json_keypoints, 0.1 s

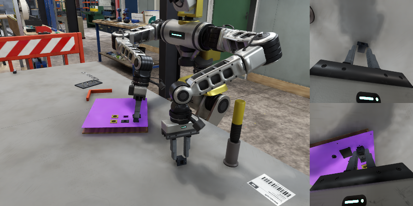R 420 146 65, 21 6 -98, 49 86 15, 22. L 416 428 32, 2 8 -100, 97 -24 0, 32. Base. Camera 836 921 485, -50 -77 -39, -84 55 0
{"right": {"points": [394.8, 139.5, 182.6, 409.2, 128.2, 62.1, 429.8, 164.6, 68.6]}, "left": {"points": [413.5, 418.1, 151.1, 441.2, 421.8, 31.5, 390.2, 434.2, 31.6]}, "base": [0.0, 0.0, 0.000]}

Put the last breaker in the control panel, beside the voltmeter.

{"right": {"points": [393.1, 138.8, 181.7, 409.7, 131.5, 61.9, 425.7, 159.9, 67.0]}, "left": {"points": [413.1, 418.7, 140.4, 441.0, 422.3, 20.8, 390.1, 434.8, 20.8]}, "base": [-0.2, 0.0, 0.000]}
